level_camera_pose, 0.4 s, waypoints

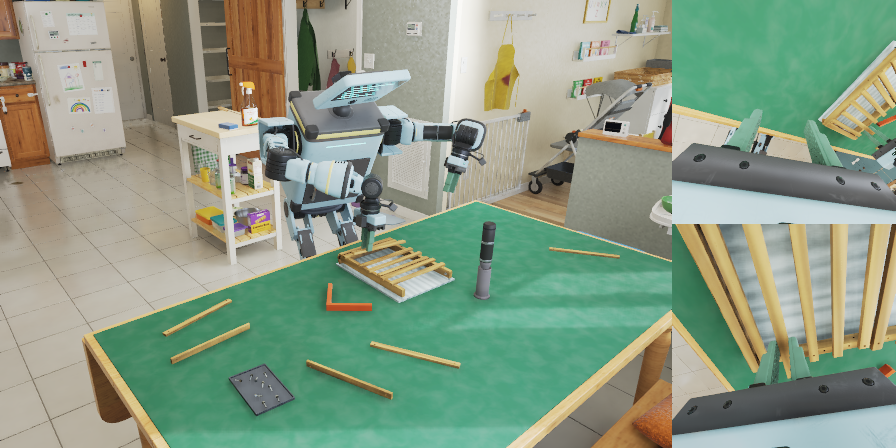R 100 724 1595, -7 100 -6, 59 -1 -80, 15. L 425 621 1888, -28 94 -19, -49 -31 -82, 60. Base. Camera 804, 0 37 93, 100 0 0
R525681649493600494559499420015 L606655722472594481451469418060 B500500500

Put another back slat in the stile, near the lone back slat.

R525683648494600494559499420000
